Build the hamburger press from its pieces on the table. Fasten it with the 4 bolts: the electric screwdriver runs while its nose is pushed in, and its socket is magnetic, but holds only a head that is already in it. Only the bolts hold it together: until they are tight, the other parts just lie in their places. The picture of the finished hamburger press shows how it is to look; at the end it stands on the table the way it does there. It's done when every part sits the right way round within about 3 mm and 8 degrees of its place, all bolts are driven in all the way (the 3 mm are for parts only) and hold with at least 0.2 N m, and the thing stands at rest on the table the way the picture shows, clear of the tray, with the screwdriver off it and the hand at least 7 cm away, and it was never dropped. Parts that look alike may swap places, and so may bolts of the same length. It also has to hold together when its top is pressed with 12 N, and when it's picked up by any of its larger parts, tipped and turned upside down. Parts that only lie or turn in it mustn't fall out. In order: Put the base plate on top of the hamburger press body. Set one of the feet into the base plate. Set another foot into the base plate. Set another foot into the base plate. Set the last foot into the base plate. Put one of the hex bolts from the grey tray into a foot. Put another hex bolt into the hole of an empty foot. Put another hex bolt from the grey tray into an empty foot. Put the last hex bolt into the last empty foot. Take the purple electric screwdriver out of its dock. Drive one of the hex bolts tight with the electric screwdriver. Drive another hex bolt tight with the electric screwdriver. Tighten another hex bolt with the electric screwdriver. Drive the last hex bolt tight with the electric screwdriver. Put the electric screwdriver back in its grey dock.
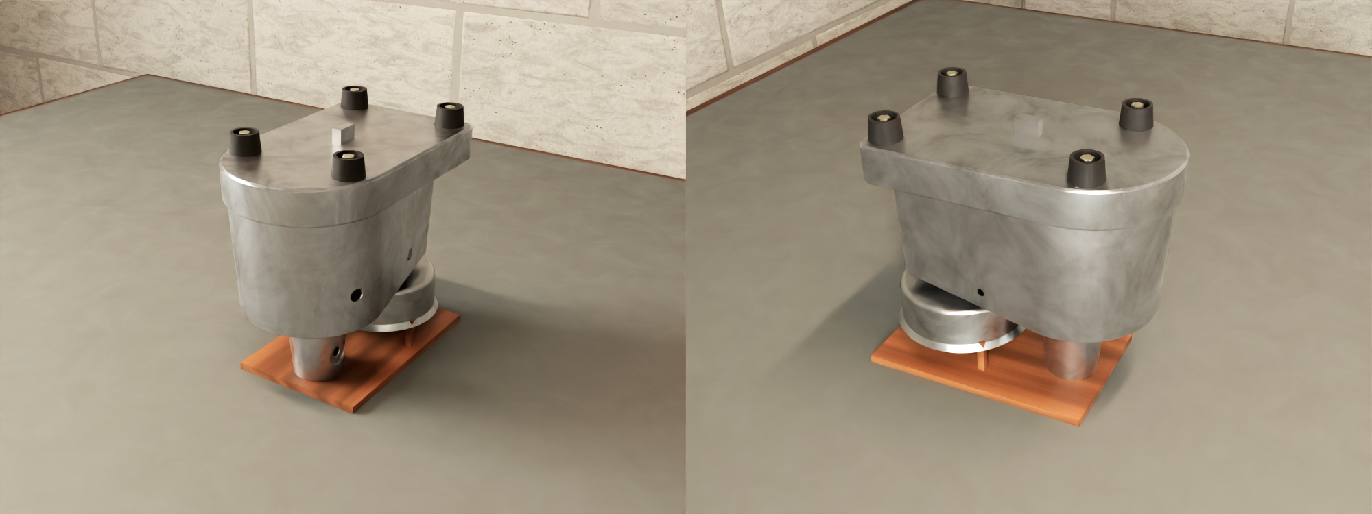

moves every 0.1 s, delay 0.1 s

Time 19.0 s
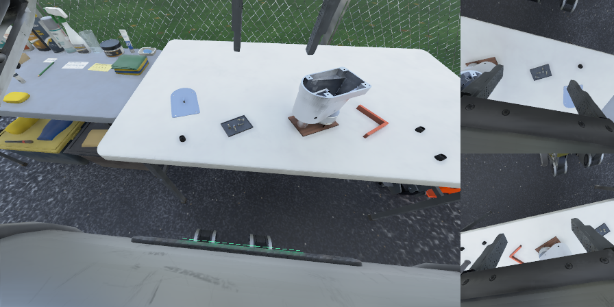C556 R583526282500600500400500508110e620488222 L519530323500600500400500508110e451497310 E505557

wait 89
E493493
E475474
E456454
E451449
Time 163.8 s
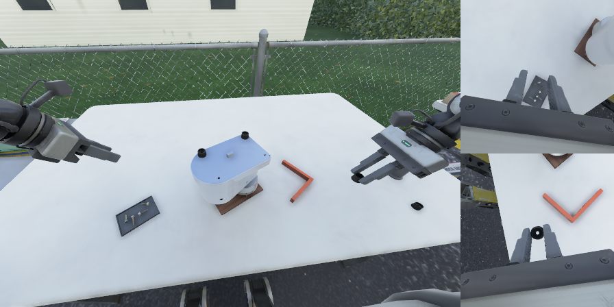C544 R581579312450587495490500600021e630525246 L427568319528587541582501443034e372531237 E493545

R457478511500507501500
R457479511500507501500
R457480511500507500500
R455481511500507500500
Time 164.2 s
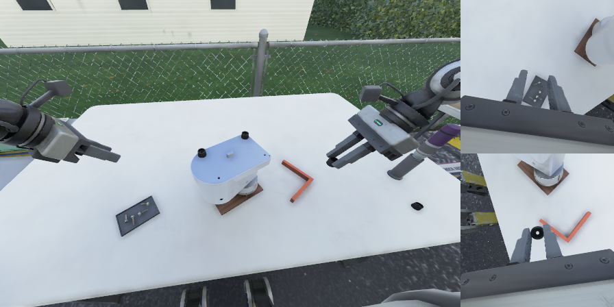C544 R562569316450587500501500600021e629529257 L427568319528587541582501443034e372531237 E493545

R454484512500507501500e486507539
R455488512500507501500
R459494511500506500500
R465499509500505500500
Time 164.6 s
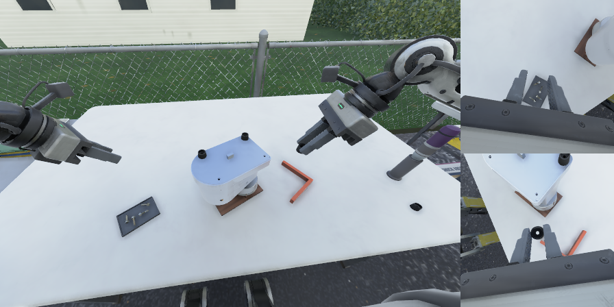C544 R542563321450587505511500599021e622534274 L427569319528587541582501443034e372531236 E493545

R473502507e486502522
R483504504501502500500
R491503501
R496502500
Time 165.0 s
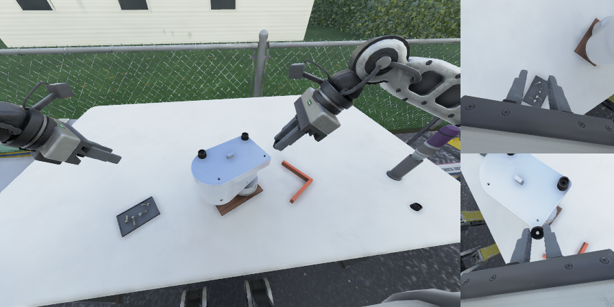C544 R530563324451587508516500599021e616536284 L427569319528587541582500443034e372531236 E493545

hold
hold
hold
hold
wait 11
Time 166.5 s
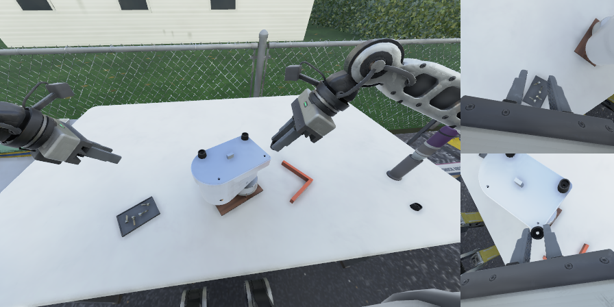C544 R529564325451587509517499599021e616536285 L427569319528587541582500443034e372531236 E493545

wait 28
R499501500
R497504500
R494508501
R490512502
R489514502
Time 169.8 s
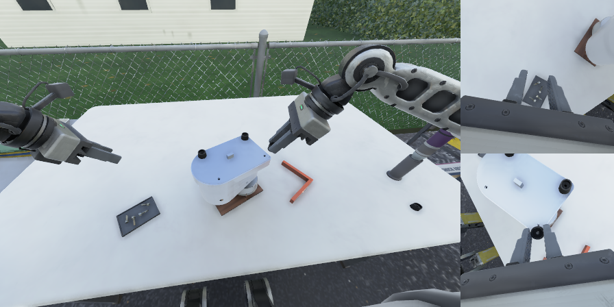C544 R527566325451587509517500599021e615537285 L427569319528587541582501443034e372531236 E493545

R491514501
R495511501
R498508501
R500505500
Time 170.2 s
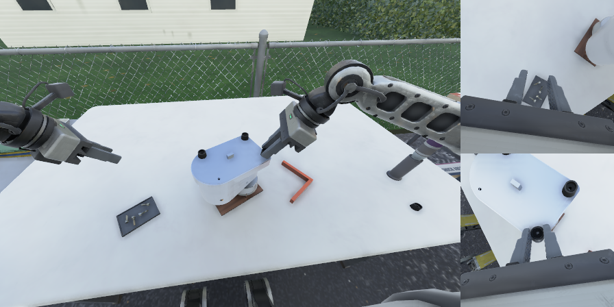C544 R523572325451587509516500599021e613539288 L427569319528587541582500443034e372531236 E493545

R500503500
R500502500
hold
R500501500499500500515
R500501500499500500513
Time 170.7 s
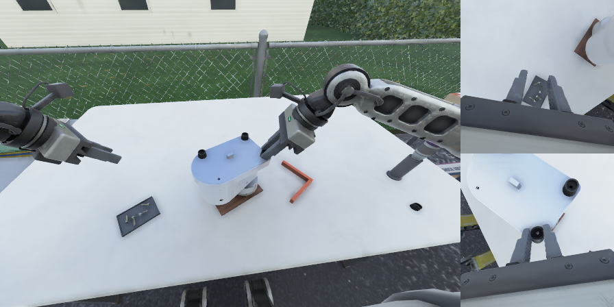C544 R523573325451587509517499599021e613540287 L427569319528587541582501443034e372531236 E493545

hold
hold
hold
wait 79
R501497500
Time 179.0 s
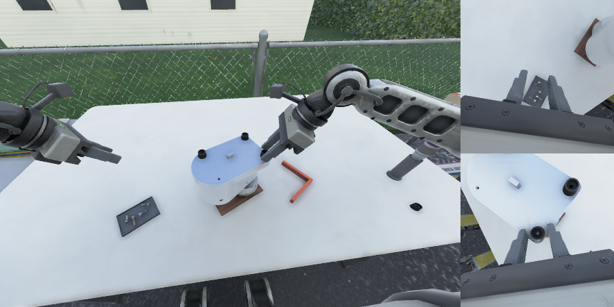C544 R523573325451587508517500599034e613540287 L427569319528587541582500443034e372531236 E493545

R503493499
R508488499500501500500
R514485498500503500500
R523485496500506500500
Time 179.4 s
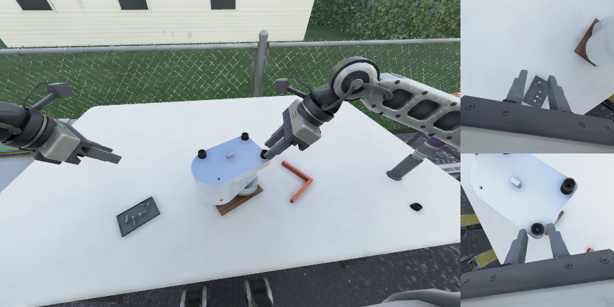C544 R526569325451587509518500598034e614539286 L427569319528587541582500443034e372531236 E493545

R532488494500509500505
R541494493500511500500
R547502493500512500500
R549507492500512500500
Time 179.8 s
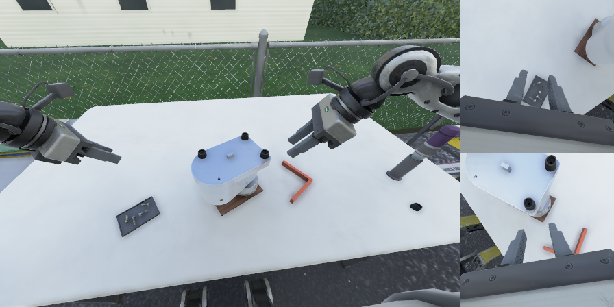C544 R541565323453587516532500595039e622534274 L427569319528587541582500443034e372531236 E493545

R549510490500511500500
R549512490500511500500
R549513491500511500503
R548514491500511500500e501482454
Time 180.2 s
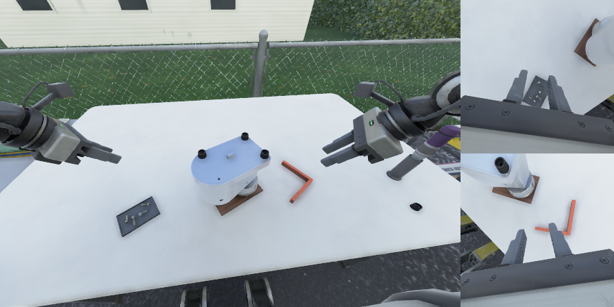C544 R563570319456586524548500588040e630526250 L427569319528587541582500443034e372531236 E493545

R548514491500511500497
R548515491500511500500
R549516491499511500500
R548516492499510499500
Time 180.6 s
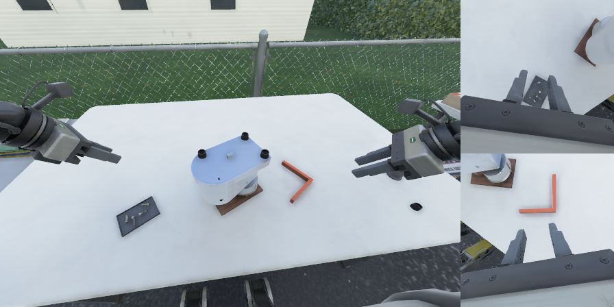C544 R584576315460586531562500579039e629519232 L427569319528587541582500443034e372531236 E493545

R547515492500510499500e495496480
R547515492500510500500
R548516492500511500500
R549517492500511499505
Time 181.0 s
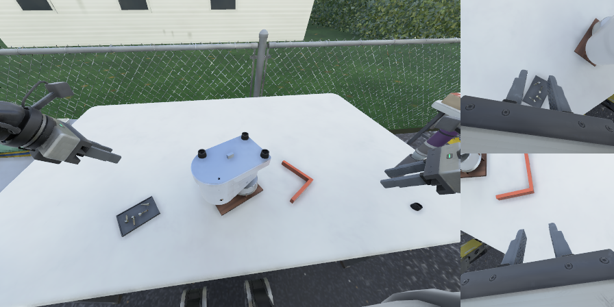C544 R605583311465586537573500568039e627516222 L427569319528587541582500443034e372531236 E493545

R549517492500510499503
R548517492500510500500
R548518492500511500500e501508498
R547520493500511500500
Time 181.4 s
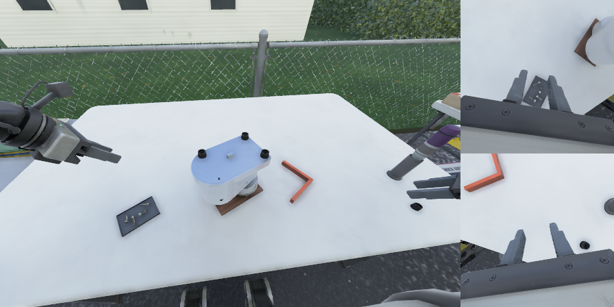C544 R627590308472586542583500556042e626516220 L427569319528587541582500443034e372531236 E493545

R547521494500510500500
R546523495500510499500
R543525497500510499500
R536524500500508499504
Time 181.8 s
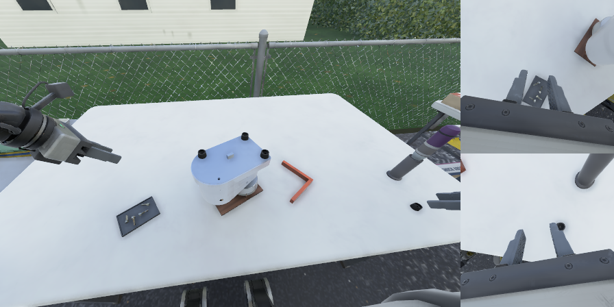C544 R647600305479586546591500542042e628521222 L427569319528587541582500443034e372531236 E493545

R527521501500506499500
R516516502
R509511502500502500497
hold
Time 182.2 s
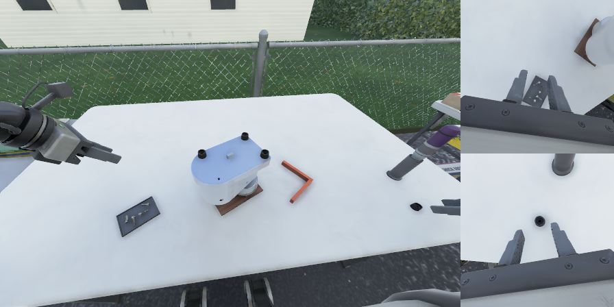C544 R657608306482586547594500535045e630526229 L427569319528587541582500443034e372531236 E493545

R501501500
hold
R500500500
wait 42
R500502501
R499505503
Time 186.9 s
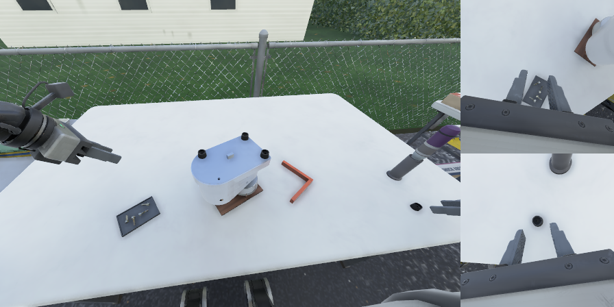C544 R658609306483586547594500535043e630526230 L427569319528587541582500443034e372531236 E493545

R498510506500500500496
R496517509
R495520511500500500496
R496518510
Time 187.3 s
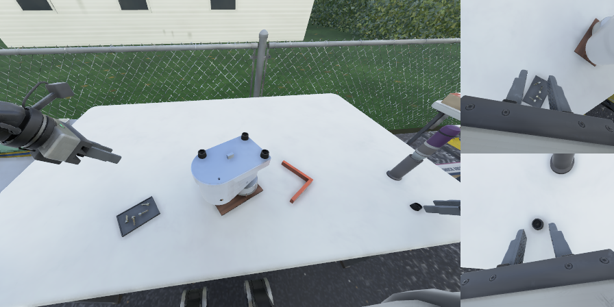C544 R657614309483586547594500535039e630528234 L427569319528587541582500443034e372531236 E493545

R498513508500500499500
R498508504
R499504502
hold
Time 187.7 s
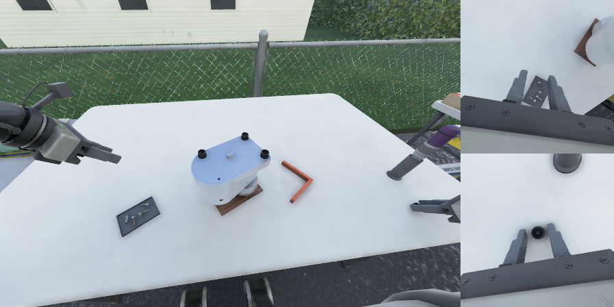C544 R656620312483587547594499535035e631530239 L427569319528587541582500443034e372531236 E493545

R500500500500500500503
R500500500500500500465
hold
hold
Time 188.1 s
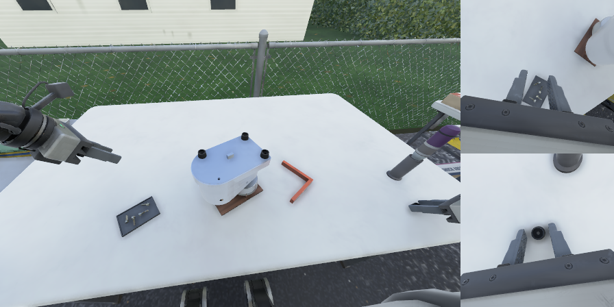C544 R655620312483587547594499535032e631530239 L427569319528587541582500443034e372531236 E493545

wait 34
R500499500
R500496500
R499491500
R496483500500498501500
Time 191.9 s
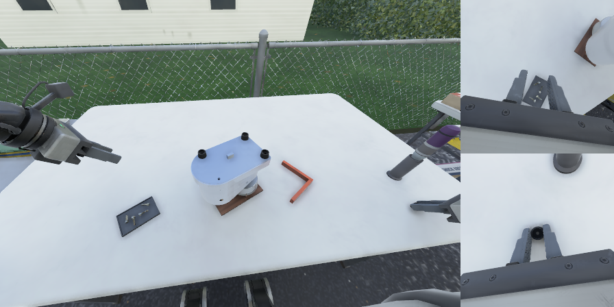C544 R655619312483587547594499535021e631529239 L427569319528587541582500443034e372531236 E493545

R492475500500496501500e499496484
R485468500499493500500
R476465500500491500500
R466466499500488500500
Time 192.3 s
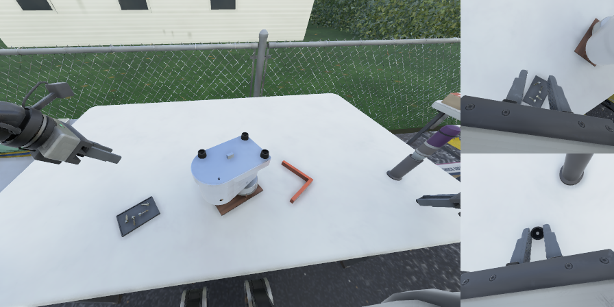C544 R652609312480587546592500540021e630527233 L427569319528587541582501443034e372531236 E493545

R459468500500486500500
R454472500500485501500
R452477499500486501500e497496489
R452479499500486501500
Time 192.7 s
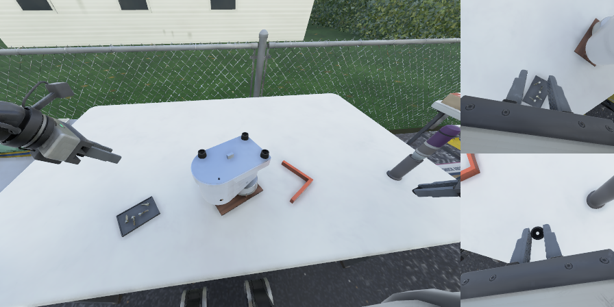C544 R635595312472587541582499557021e629522225 L427569319528587541582501443034e372531236 E493545

R452480499500486501500
R452482500500487500500
R451483500500487500500
R451483500500486501500e502502505
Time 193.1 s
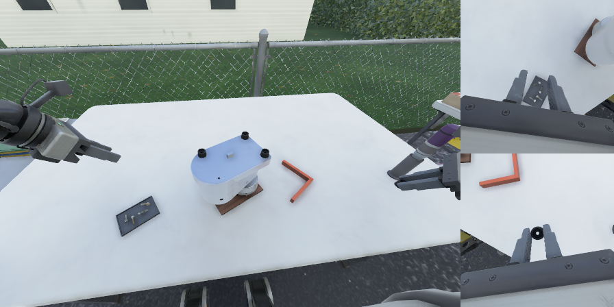C544 R614586311464587535569499573021e628520223 L427568319528587541582501443034e372531237 E493545

R450484499499486501500
R449484499500487500500
R448485498500487500500
R449485498500486501500
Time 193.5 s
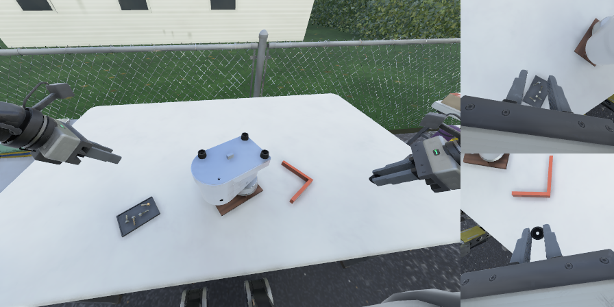C544 R592579311458587526552499585021e629521227 L427569319528587541582500443034e372531236 E493545

R450486499500487501500
R450486499500487501500
R450487499500487500500
R450487498500487500500
